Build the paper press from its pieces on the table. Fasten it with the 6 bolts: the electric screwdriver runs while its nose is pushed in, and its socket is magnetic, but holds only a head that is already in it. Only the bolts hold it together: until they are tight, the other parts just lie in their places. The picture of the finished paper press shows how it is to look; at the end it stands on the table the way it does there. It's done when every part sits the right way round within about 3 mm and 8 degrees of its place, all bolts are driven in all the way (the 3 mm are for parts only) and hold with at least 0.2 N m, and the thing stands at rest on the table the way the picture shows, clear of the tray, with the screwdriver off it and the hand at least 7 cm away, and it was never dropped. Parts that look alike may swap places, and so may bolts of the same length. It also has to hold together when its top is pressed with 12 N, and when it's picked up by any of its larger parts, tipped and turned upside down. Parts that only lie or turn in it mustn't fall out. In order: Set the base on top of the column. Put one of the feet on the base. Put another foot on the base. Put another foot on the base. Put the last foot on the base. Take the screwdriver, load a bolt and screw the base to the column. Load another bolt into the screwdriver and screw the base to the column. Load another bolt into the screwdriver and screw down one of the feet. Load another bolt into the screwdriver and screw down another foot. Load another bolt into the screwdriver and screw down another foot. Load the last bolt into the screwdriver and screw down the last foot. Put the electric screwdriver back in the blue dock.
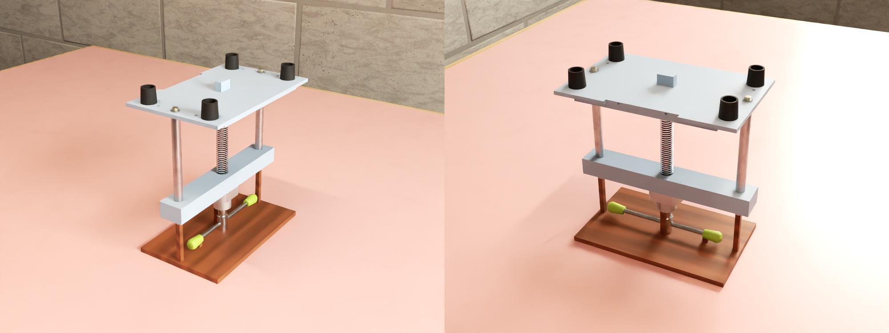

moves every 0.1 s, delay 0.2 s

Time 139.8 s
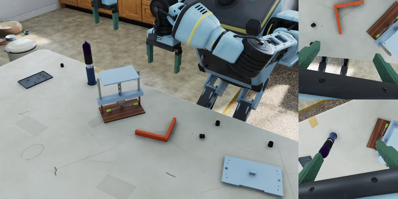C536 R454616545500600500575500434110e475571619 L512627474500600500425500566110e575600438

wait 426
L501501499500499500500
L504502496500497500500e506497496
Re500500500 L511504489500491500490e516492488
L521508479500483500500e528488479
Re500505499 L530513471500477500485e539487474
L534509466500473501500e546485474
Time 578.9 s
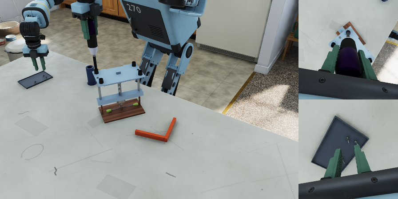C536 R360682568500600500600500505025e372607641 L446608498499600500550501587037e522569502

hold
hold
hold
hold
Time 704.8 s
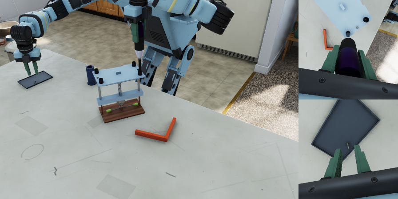C536 R354682557500600500599500514026e376625630 L490610494498600501550500586037e560591495

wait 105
R500501500500500500497
R500503500500501500500 L500501500
R500507499500502500487 L500498500
R500516499500503500500 L500491500e501490502
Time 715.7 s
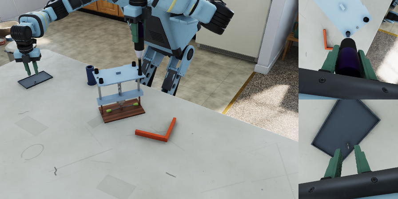C536 R354682557500600500599500513026e376625630 L490610494498600501550500586037e560591495

R499522500500504500500e504509498 L500486500e502483503
R499520501500503500500 L500484500
R500517502500502500492 L500490501e499492502
R499507499e502502499
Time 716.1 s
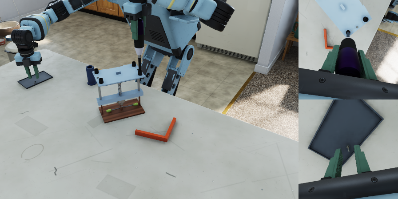C536 R354690556501600500600499509013e378629629 L490606494499600501550500587037e559586496

R501506500 L500498500e501498500
R500501498 L500497500
hold
hold
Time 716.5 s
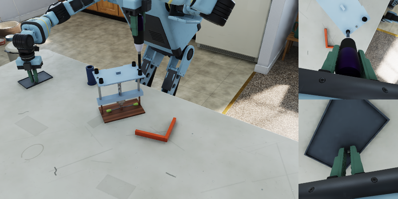C536 R354693556500600500600500507010e379629629 L490603494498600501550500586037e560584497

hold
hold
hold
hold
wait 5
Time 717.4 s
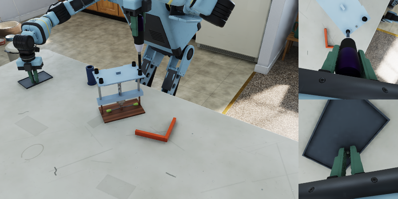C536 R354693556500600500600500507010e379629629 L490604494499600501550500586037e560584496

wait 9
R500501500500500500503
R500501500500500500503
R500501500500500500493
hold
hold
